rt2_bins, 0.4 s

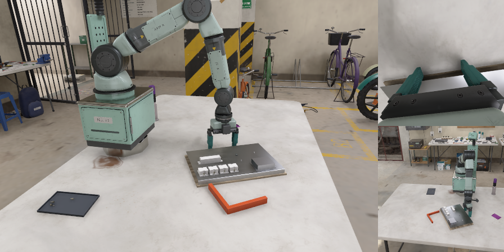R 417 54 775, -1 0 -100, 90 45 -1, 94. Camera 550 -932 1271, -25 89 -37, 97 26 -2

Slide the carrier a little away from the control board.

0 128 128 128 128 128 128 1
